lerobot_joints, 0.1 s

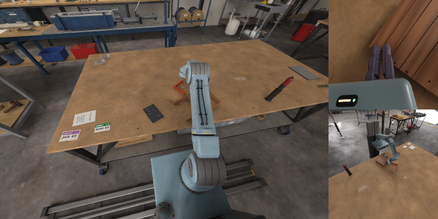R joints 11 62 -1 66 -81 97 -78, 623 -269 79, -41 -72 -57, -87 50 0, 6. Torso joints 455. Base. Camera 13 170 675, 60 -12 -79, -20 -98 0
{"j1.pos": 11.1, "j2.pos": 62.5, "j3.pos": -0.8, "j4.pos": 66.2, "j5.pos": -81.5, "j6.pos": 97.1, "j7.pos": -78.2, "grip.pos": 8, "t1.pos": 455.1, "forward.pos": 0.0, "left.pos": 0.0, "turn_left.pos": 0.0}

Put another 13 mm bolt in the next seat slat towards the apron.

{"j1.pos": 10.9, "j2.pos": 62.7, "j3.pos": -0.8, "j4.pos": 65.8, "j5.pos": -81.3, "j6.pos": 97.3, "j7.pos": -78.5, "grip.pos": 0, "t1.pos": 455.0, "forward.pos": 0.0, "left.pos": 0.0, "turn_left.pos": 0.0}
